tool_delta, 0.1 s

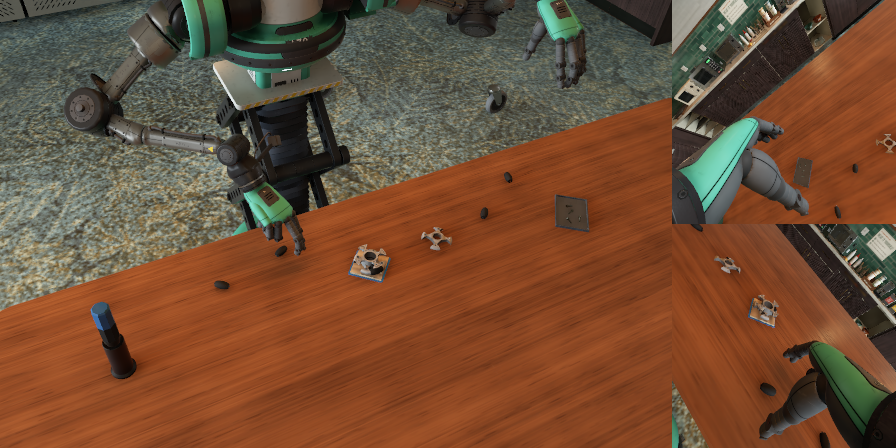R -107 991 966, 0 100 0, 77 0 -63, 96, tips 15 -12 123, 24 105 124, 6 106 125, -10 40 66, -21 39 60. L 442 667 1140, 0 100 0, -44 0 90, 96, tips 15 12 123, 21 -106 124, 4 -106 125, -13 -107 122, -28 -104 102. Base. Camera 1810, 1 70 71, 100 -2 0

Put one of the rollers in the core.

R500500506500500499490t500510501i500490501m500489500r500500500l501500500 L500500500 B500500500
